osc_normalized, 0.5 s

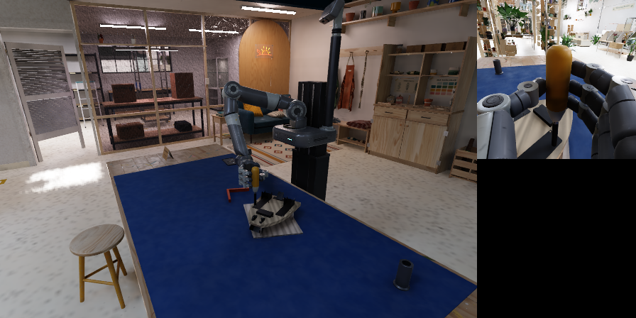R 515 262 203, 35 94 2, 94 -35 -1, 28, tips 0 -25 174, 30 26 178, 0 26 178, -30 26 178. Base. Camera 1134 1188 690, -47 -82 -33, -86 50 -2

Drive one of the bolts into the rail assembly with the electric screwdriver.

[0.007, -0.002, -0.013, 0.000, 0.000, 0.000, 0.83, 0.000, 0.000, 0.000, 0.000, 0.000, 0.000, 0.000, 0.000, 0.000, 0.000, 0.000, 0.000, 0.000, 0.000, 0.000]
